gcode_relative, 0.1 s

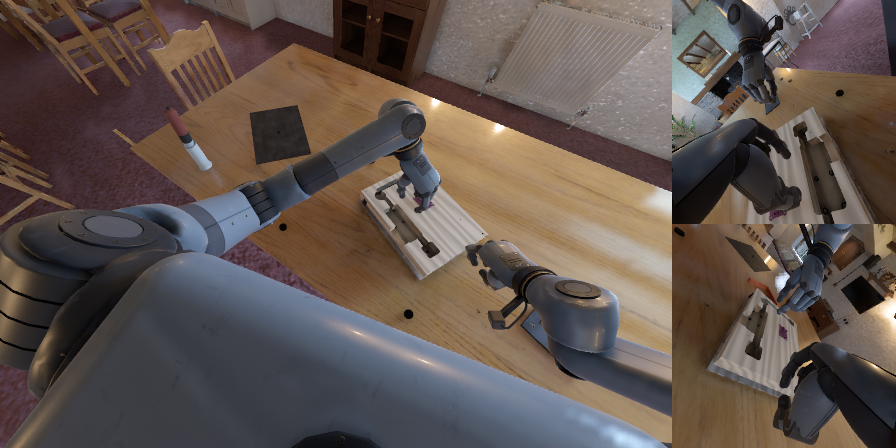R 378 -234 127, 16 -15 -98, 85 52 6, 1, tips 17 34 107, 25 59 109, 6 44 75, -13 40 67. L 501 -45 136, 6 -5 -100, 41 91 -2, 24, tips 17 -18 124, 26 -74 125, 6 -44 75, -13 -40 67. Base. Head 21 62. Camera 110 23 648, 44 17 -88, 36 -93 0

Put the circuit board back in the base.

T1 G91 G1 X0.0 Y0.0 Z0.0 A0.0 B0.0 C0.0 S0.6
T2 G91 G1 X17.0 Y-9.5 Z-2.4 A0.7 B1.2 C2.7 S12.5
T2 M100 (thumb) 0.0 -2.1 0.0
T2 M100 (index) -0.4 4.7 0.0
